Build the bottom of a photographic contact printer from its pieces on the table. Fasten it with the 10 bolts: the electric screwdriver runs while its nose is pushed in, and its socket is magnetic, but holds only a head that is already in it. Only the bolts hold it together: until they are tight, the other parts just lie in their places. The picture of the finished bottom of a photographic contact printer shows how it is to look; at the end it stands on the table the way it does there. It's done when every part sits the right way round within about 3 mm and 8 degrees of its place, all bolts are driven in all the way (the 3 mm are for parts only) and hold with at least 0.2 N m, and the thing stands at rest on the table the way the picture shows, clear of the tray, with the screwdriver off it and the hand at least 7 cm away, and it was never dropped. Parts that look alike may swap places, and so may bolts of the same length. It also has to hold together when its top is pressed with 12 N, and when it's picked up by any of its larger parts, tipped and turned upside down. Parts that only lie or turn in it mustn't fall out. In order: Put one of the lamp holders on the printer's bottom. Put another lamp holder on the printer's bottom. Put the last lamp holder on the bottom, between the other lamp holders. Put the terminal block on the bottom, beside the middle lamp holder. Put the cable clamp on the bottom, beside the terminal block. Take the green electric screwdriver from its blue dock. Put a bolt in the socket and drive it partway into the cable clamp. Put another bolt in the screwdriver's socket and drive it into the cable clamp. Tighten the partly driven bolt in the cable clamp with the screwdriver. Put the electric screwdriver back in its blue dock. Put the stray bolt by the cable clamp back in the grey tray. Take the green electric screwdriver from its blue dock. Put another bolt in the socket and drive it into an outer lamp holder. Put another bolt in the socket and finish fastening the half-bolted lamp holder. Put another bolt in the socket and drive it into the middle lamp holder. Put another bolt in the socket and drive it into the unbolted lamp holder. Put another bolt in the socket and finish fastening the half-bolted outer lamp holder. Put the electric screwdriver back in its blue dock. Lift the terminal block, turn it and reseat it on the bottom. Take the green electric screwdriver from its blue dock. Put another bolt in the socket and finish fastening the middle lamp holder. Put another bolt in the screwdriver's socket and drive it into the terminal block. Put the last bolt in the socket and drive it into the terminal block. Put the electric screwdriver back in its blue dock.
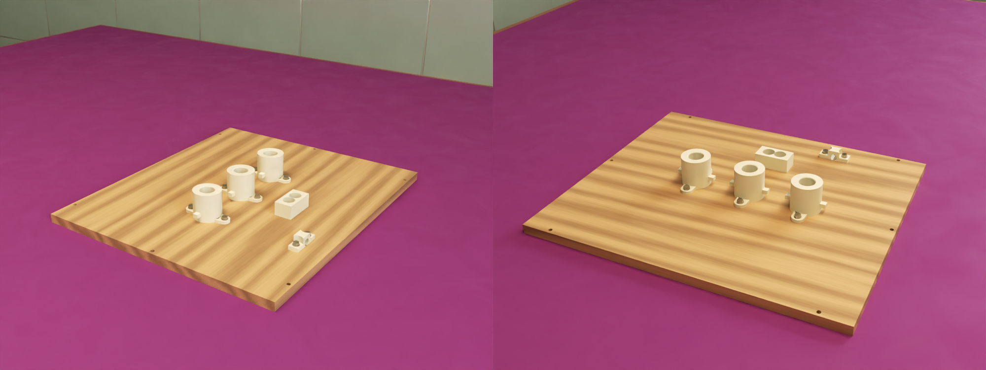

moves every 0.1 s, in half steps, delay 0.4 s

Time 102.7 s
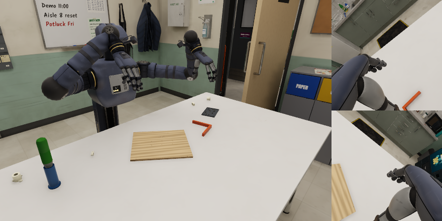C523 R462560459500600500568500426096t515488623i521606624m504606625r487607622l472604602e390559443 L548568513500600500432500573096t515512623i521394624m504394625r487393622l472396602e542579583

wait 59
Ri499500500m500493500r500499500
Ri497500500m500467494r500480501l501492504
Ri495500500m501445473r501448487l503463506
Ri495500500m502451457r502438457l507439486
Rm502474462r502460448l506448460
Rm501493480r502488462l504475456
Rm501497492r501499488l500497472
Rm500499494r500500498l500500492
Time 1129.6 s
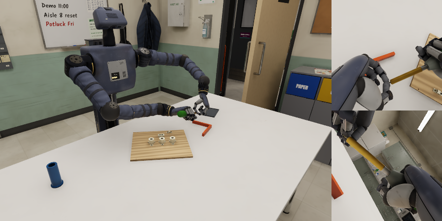C523 R539628502561556444570429504000t537565601i519534573m505533573r491529570l479527568e431600478 L546632536435572476432459561000t518459606i519446609m507456567r490459559l479460554e534568637

R500500500500500500500 L496496497
hold
R498498501
Rm500509483l500512480 L500500500
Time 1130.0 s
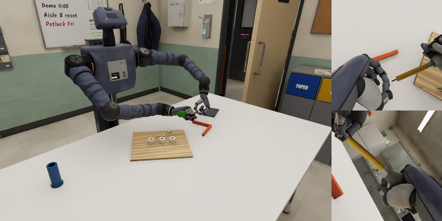C523 R539628502561556444570429504000t537565601i519534573m505533573r491529570l479527568e431600478 L548633540434572476433459561000t518458605i519447608m507456567r490459559l479460554e534568638

hold
R498498501
Rt497505498 L499500503
L503500505
Rl499511480 L505500509
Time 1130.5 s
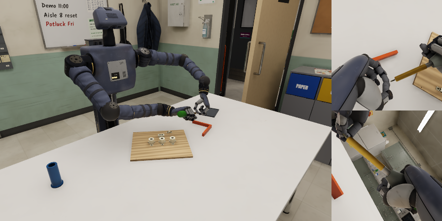C523 R539628502561556444569428504000t537565601i519534573m506533573r491529570l479528568e431600478 L548633539435572476432459561000t518458605i519447608m507456567r490459559l479460554e534568638

R499496503 L505502509
L504502507
hold
L501500502
Rl499511480 L500500500
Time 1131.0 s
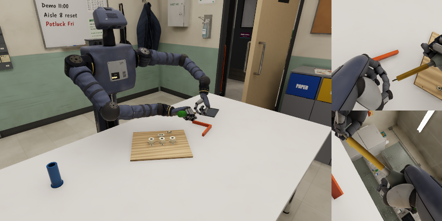C523 R539628502561556444569428504000t537565602i519534573m506533573r491529570l479528568e431600478 L548633540435572476432459561000t518458605i519447608m507456567r490459559l479460554e533567639

hold
Rt497506496
Rm499509482
hold
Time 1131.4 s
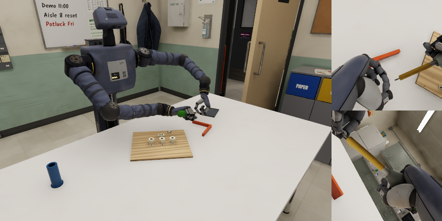C523 R539628502561556444569428504000t537565602i519534573m506533573r491529570l479528568e431600478 L549633541435572476432459561000t518458605i519447608m507456567r490459559l479460554e533567639

hold
hold
Ri502510484
hold
hold
Rt498505497
hold
Rm500509482
hold
hold
hold
hold
hold
Ri501510484
hold
hold
hold
hold
hold
Rt497505498
hold
hold
Rm499509482
hold
hold
Rt497506496
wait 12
Rt497505497m500509482
hold
hold
hold
hold
hold
hold
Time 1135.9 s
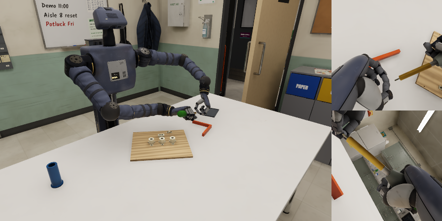C523 R539628502561556444569428504000t537565601i519534573m506533573r491529570l479528568e431600478 L549633541435572476432459561000t518458605i519447608m507456567r490459559l479460554e533567639

Rt497505498
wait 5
Rm499509482
Rt497506496
hold
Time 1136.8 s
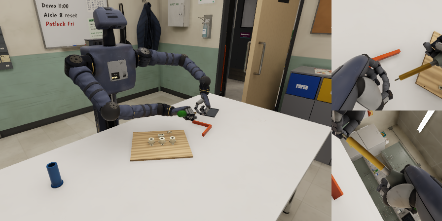C523 R539628502561556444569428504000t537565602i519534573m506533573r491529570l479528568e431600478 L549633541434572476432459561000t518458605i519447608m507456567r490459559l479460554e533567639

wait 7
Rm500509482
hold
hold
R495496498t497505497
R490494494499500503500
R483488484494500505500 Li500502499
R471482475488500511500 L497502499499502498500t500501500i500500499m499501502r500500502l500500502
R456476467477500516500e478470453 L493506495499506494500t500505501i499495500m499501505l500501504
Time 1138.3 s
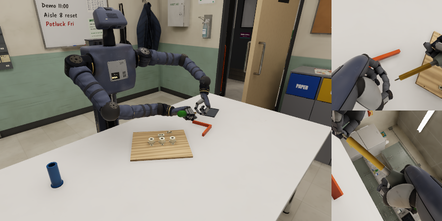C523 R539628502561556444569428504000t537565602i519534573m506533573r491529570l479528568e431600478 L549633541434572476432459561000t518458605i519447608m507456567r490459559l479460554e533567639

R443470460469500523500 L482510482499514485500t500507501i499494500m500500506r500503504
R437466456462500527500 L466514466498524474500t500506501i499494501m500500505r500502504
R434464460458500531500e477442447 L449518445495532464500l500500502
R436464463454500533500 L437522431493540456500t500502500i500498500
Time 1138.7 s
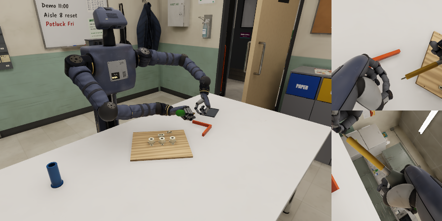C523 R535626499559555441572431508000t536565601i519534573m506533573r491529570l479528568e428599474 L549634541435572476433459562000t518458605i519447608m507456567r490459560l479460554e533567639

R440466471454500533500m499509482 L431524423493544452500r500499501
R441472474454502533500e492446471 L431524423493542452500r500499501
R445478477453502531500 L436520429495538455500
R447484480453502531500 L448516444495532464500
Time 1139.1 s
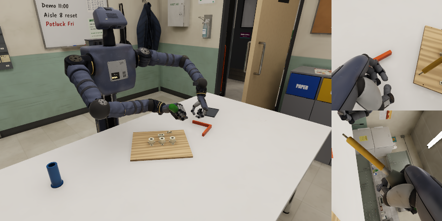C523 R522620490550547427583449524000t536565601i519534573m506533573r491529569l479528568e422589463 L543637534445582484438472573002t518465606i518441608m506457574r490461565l479461558e535570635

R451490483458502531500e501458488 L465512462496524475500
R457496486463502528500 L479510482499514485500
R466506491469502523500t498505497 L490504494498506492500
R474514493477500516500
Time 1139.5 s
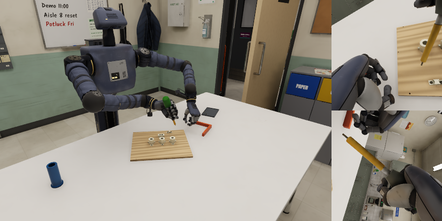C523 R510613484541529414591480537000t536565601i519534573m505533573r491529569l479528568e420578456 L530643519472596494457494590003t518466606i518440608m506457574r490460566l478461559e538578623

R484520495487500509500
R494524497494502505500
R499524498m500509482
R500518500
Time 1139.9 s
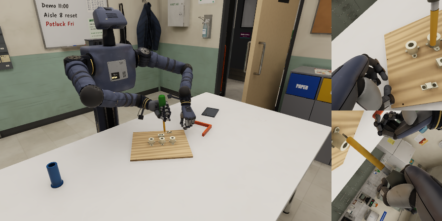C523 R500612480537511408592509538000t537565601i519534573m505533573r491529569l479528568e420572454 L525645513484599495468500595003t518466606i518440608m506457574r490460566l478461559e538581617

R500512500e501500502
hold
hold
R498500501i502510485
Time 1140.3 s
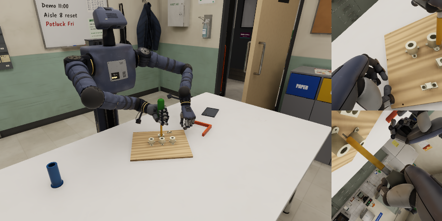C523 R498617479536506407592516537000t537565601i519534573m505533573r491529569l479528568e420574455 L525645513484599494468501595003t518466606i518440608m506457574r490460566l478461559e538581617

hold
hold
hold
hold
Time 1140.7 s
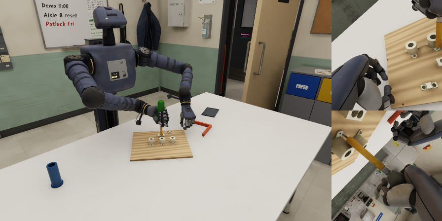C523 R498618479536506407592516537000t537565601i519534573m506533573r491529569l479528568e421574455 L525645513484599494468501595003t518466606i518440608m506457574r490460566l478461559e538581617

hold
hold
hold
Ri501510484m499509482
hold
Rt497505498
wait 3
